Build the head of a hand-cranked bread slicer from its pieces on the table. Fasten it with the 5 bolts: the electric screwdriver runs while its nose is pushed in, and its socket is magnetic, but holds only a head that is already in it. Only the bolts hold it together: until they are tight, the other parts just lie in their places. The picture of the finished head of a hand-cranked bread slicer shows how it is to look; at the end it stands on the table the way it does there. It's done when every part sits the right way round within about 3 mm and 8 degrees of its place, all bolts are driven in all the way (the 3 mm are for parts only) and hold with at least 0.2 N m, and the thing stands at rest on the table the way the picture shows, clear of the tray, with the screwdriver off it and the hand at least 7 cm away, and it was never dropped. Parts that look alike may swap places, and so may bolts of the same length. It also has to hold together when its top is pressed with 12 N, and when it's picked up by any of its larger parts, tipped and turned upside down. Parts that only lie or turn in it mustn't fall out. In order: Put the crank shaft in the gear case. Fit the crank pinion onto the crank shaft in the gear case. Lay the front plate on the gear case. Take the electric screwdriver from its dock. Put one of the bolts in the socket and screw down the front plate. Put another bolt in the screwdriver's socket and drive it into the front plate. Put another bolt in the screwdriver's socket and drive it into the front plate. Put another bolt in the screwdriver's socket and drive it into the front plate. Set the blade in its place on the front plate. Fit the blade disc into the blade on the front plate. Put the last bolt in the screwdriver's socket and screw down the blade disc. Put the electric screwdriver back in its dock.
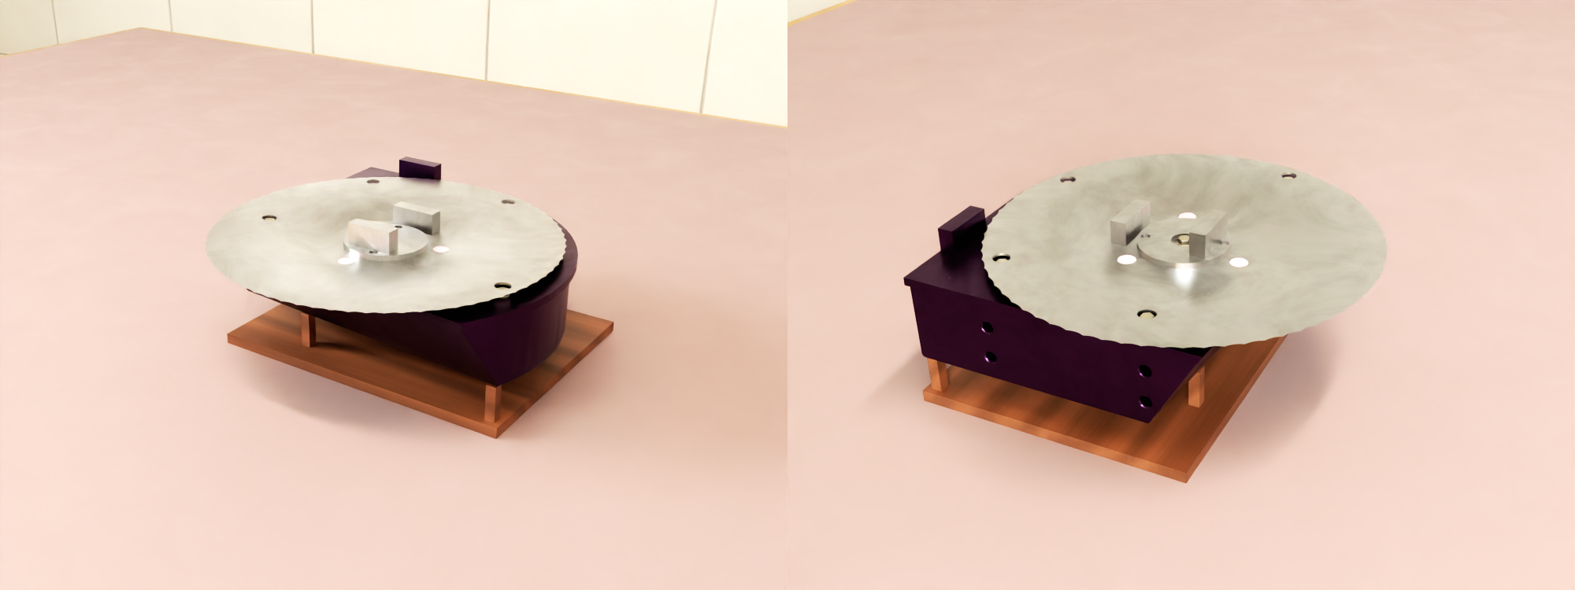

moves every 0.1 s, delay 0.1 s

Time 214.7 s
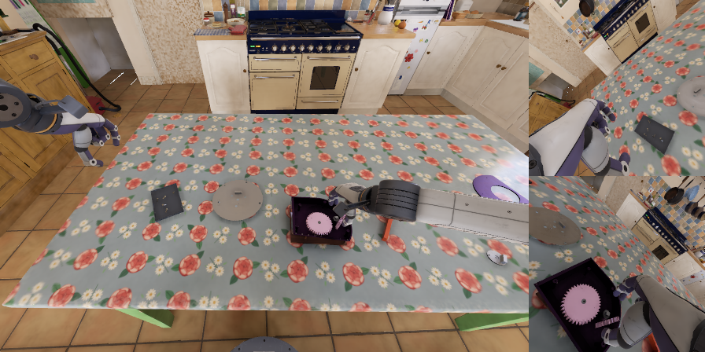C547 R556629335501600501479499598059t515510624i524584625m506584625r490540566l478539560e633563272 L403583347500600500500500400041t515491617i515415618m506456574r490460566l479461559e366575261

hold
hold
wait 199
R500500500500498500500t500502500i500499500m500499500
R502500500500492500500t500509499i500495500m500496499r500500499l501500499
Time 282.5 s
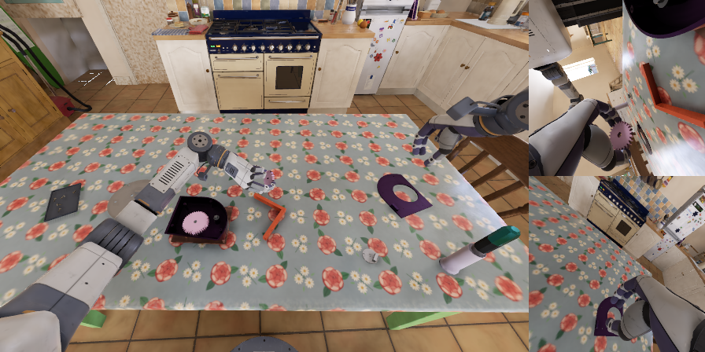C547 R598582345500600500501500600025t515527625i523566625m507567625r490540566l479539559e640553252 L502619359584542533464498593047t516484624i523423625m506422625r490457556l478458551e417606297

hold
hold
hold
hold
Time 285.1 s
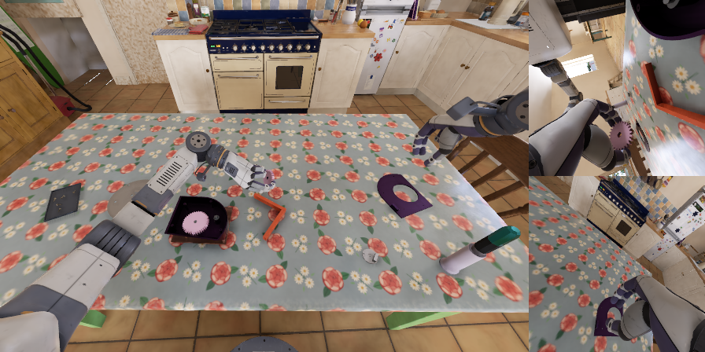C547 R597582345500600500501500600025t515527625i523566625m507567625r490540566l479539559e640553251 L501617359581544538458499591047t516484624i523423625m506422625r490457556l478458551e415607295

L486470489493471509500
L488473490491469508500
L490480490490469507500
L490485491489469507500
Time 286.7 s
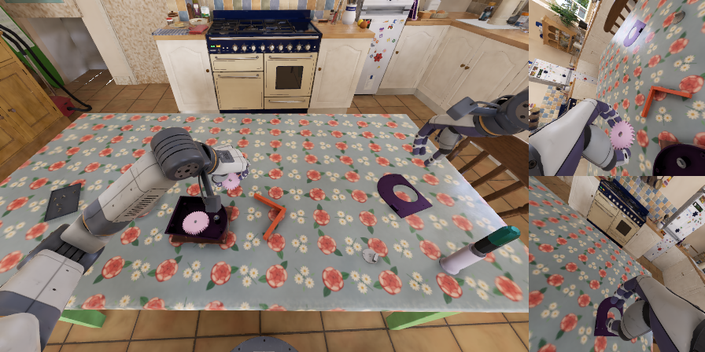C547 R598582345500600500501500600025t515527625i523566625m507567625r490540566l479539559e640553252 L475605345478592531419500442046t516484624i523423625m506423625r490457556l478458551e401602290

L485518494492469491500
L483520495493469490500
L483524494494469489500
L484531493496470488500
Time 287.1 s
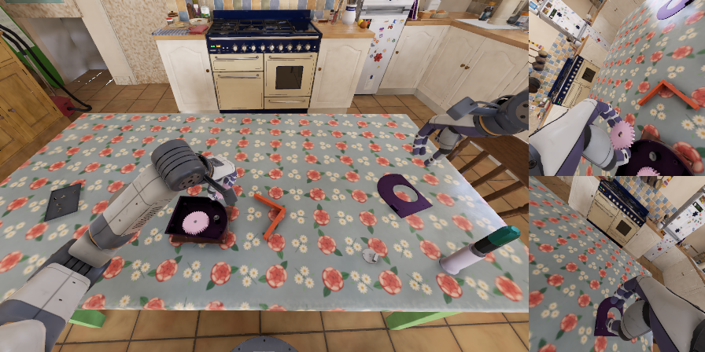C547 R598582345500600500501500600025t515527625i523566625m507567625r490540566l479539559e640553252 L468613342482598510453501412046t516484624i523423625m506423625r490457556l478458551e403610285

L485536492497471489500
L485537493498475490500
L489533495499482493500
L493527497499490497500
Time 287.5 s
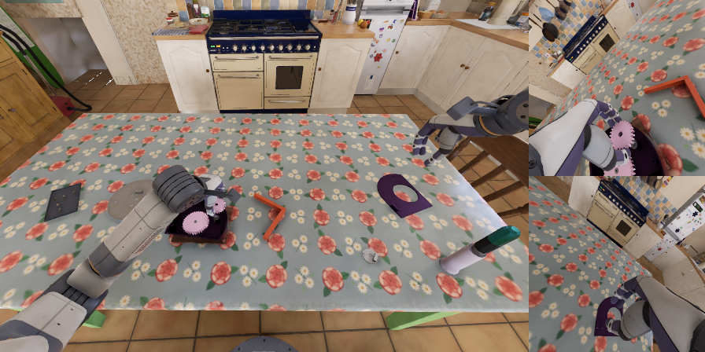C547 R598582345500600500501500600025t515527625i523566625m507567625r490540566l479539559e640553252 L463627338497600501493500400046t516484624i523423625m506423625r490457556l478458551e403619272

L498519499500497499500
L500510500
hold
hold
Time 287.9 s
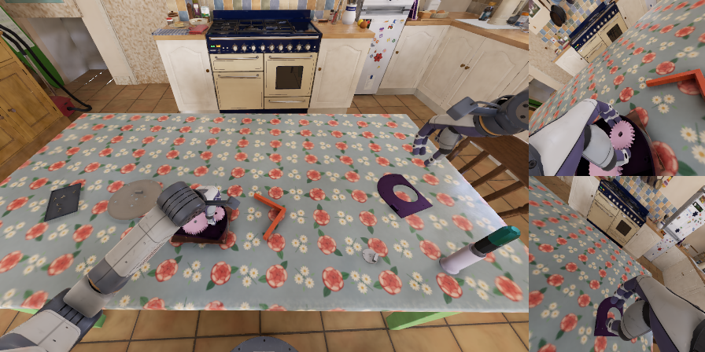C547 R598582345500600500501500600025t515527625i523566625m507567625r490540566l479539559e640553252 L461635338501600500502500400046t516484624i523423625m506423625r490457556l478458551e402621265

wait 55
L500501499
L499503498501502499500
L499503498502503498500
hold
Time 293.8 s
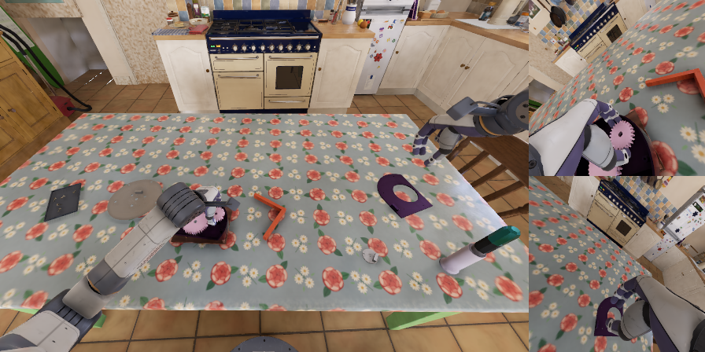C547 R598582345500600500501500600025t515527625i523566625m507567625r490540566l479539559e640553252 L461636337501600501500501400046t516484624i523423625m506423625r490457556l478458551e402621264

hold
hold
hold
hold
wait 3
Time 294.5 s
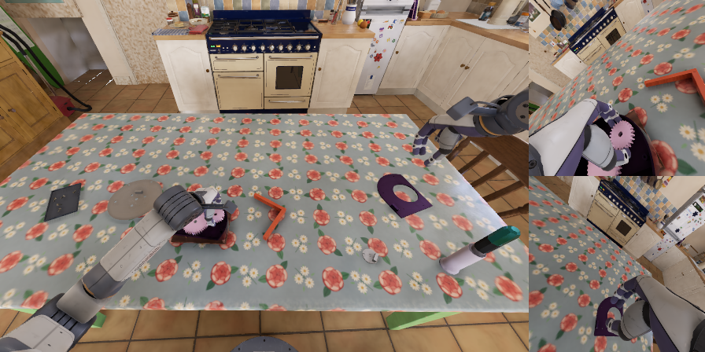C547 R598582345500600500501500600025t515527625i523566625m507567625r490540566l479539559e640553252 L461636337502600502499502400046t516484624i523423625m506423625r490457556l478458551e400621263

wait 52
L500501500
hold
L500502499
L500502499
L500502499
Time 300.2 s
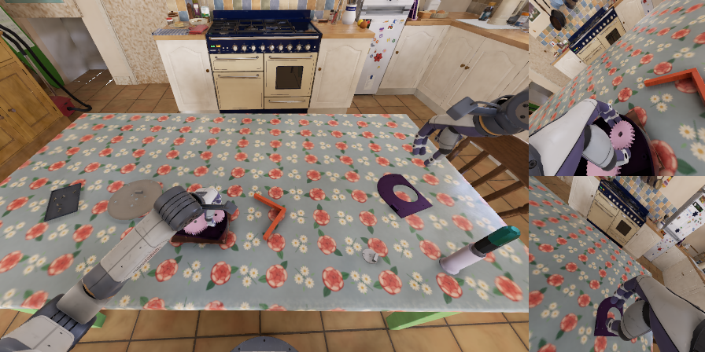C547 R598582345500600500501500600025t515527625i523566625m507567625r490540566l479539559e640553252 L461637337502600502499502400046t516484624i523423625m506423625r490457556l478458551e400621263

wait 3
L500500499
L500500499499501500500
hold
L500501501500500500500
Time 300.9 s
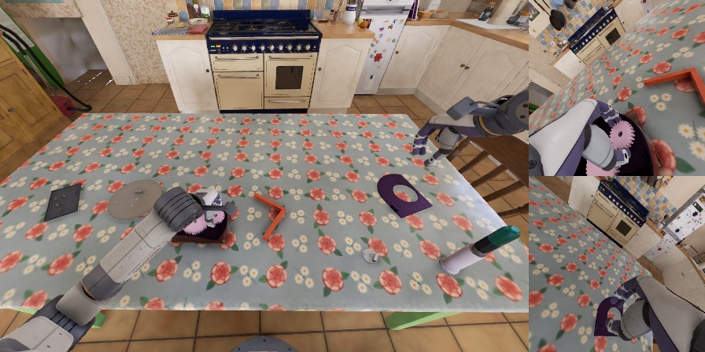C547 R598582345500600500501500600025t515527625i523566625m507567625r490540566l479539559e640553252 L461637337502600501498502400046t516484624i523423625m506423625r490457556l478458551e400621262

hold
L500501500500499500500
L500501500500500500500
L500501500500501500500
hold
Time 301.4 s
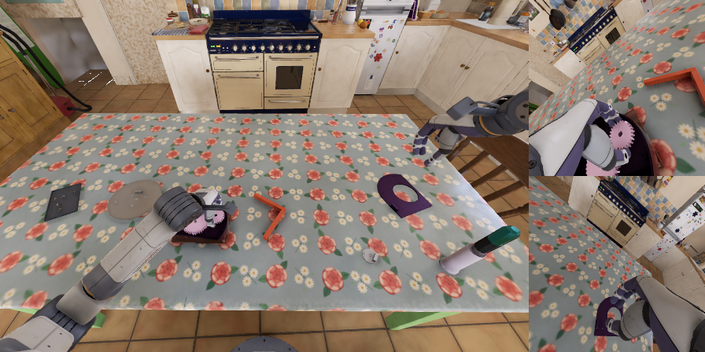C547 R598582345500600500501500600025t515527625i523566625m507567625r490540566l479539559e640553252 L461637337502600502499502400046t516484624i523423625m506423625r490457556l478458551e400622262

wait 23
Li499509499
hold
hold
hold
hold
hold
hold
hold
hold
hold
hold
Lm501508498
hold
hold
hold
Lm499507498
hold
hold
hold
hold
hold
hold
hold
hold
hold
hold
hold
hold
hold
hold
hold
Lt502482497
hold
hold
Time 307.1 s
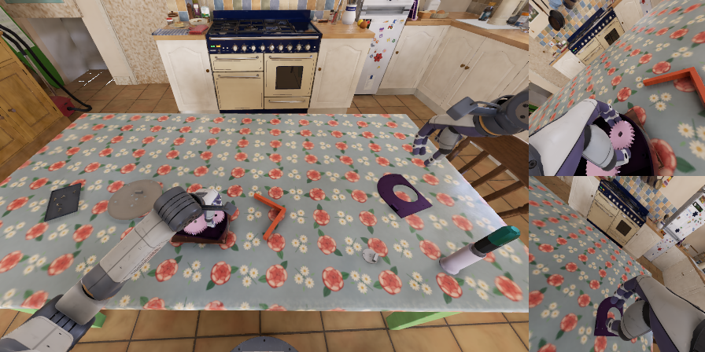C547 R598582345500600500501500600025t515527625i523566625m507567625r490540566l479539559e640553252 L461637337502600502498502400046t516484624i523423625m507423624r490457556l478458551e400621262

hold
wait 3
L500501501500499500500
L500501501500499499500t501482497
Li499508499
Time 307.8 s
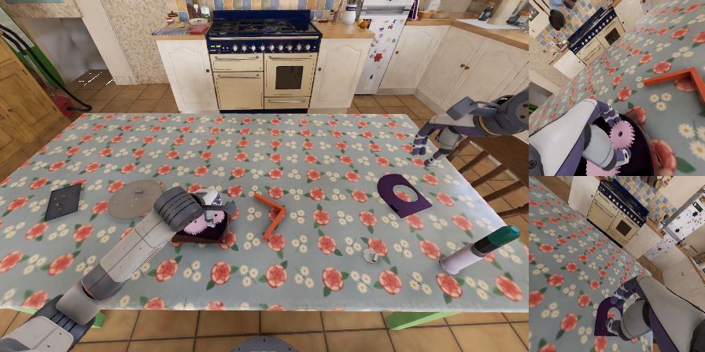C547 R598582345500600500501500600025t515527625i523566625m507567625r490540566l479539559e640553252 L461637337502600502499502400046t516484624i523423625m507423624r490457556l478458551e400621262

L499501501
hold
L500501501
L500501501
L500501501
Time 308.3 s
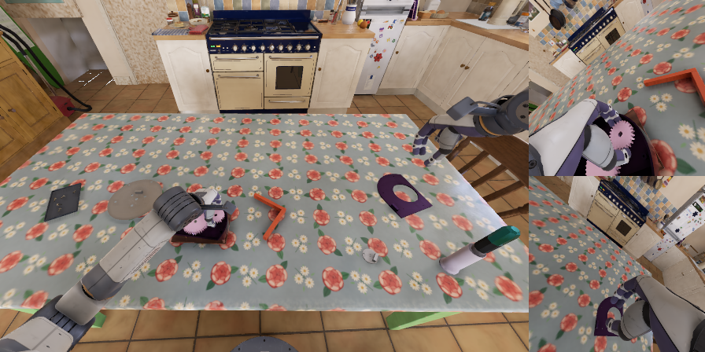C547 R598582345500600500501500600025t515527625i523566625m507567625r490540566l479539559e640553252 L461637337503600502499502400046t516484624i523423625m507423624r490457556l478458551e400621262

L500501501
hold
hold
hold
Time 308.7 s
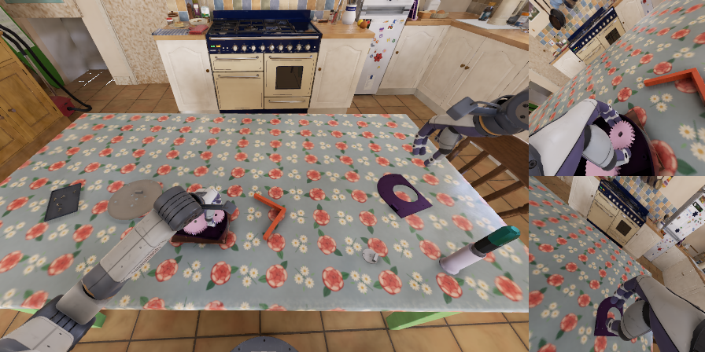C547 R598582345500600500501500600025t515527625i523566625m507567625r490540566l479539559e640553252 L461637337503600502499502400046t516484624i523423625m507423624r490457556l478458551e400622262

hold
L500500500
hold
Lt500483497
Li500508499
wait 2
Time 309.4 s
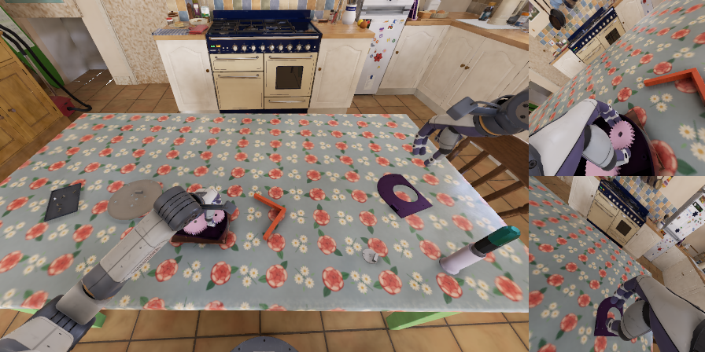C547 R598582345500600500501500600025t515527625i523566625m507567625r490540566l479539559e640553252 L461637337503600502499502400046t516484624i523423625m507423624r490457556l478458551e400622262

hold
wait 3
Lt502483497
hold
hold
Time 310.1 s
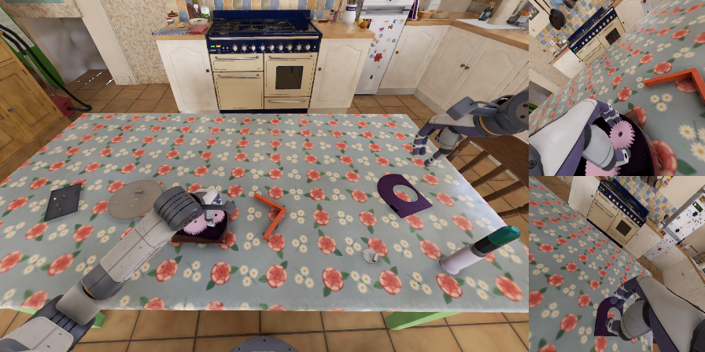C547 R598582345500600500501500600025t515527625i523566625m507567625r490540566l479539559e640553252 L461637337503600502499502400046t515483624i524423625m507423624r490457556l478458551e400622262

hold
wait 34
Lt502482497
hold
hold
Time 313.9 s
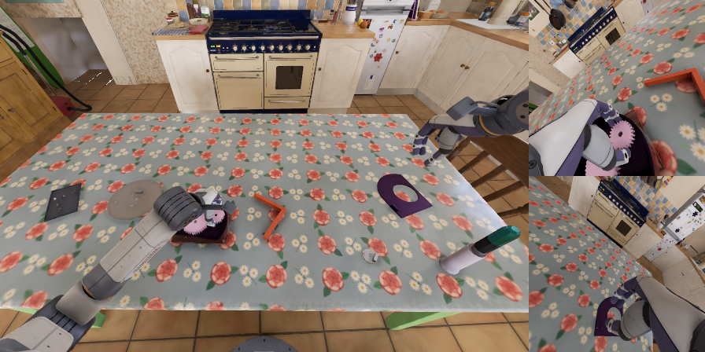C547 R598582345500600500501500600025t515527625i523566625m507567625r490540566l479539559e640553252 L461637337503600502499502400046t516483624i524423625m507423624r490457556l478458551e400622262

hold
hold
Lm499507499
hold
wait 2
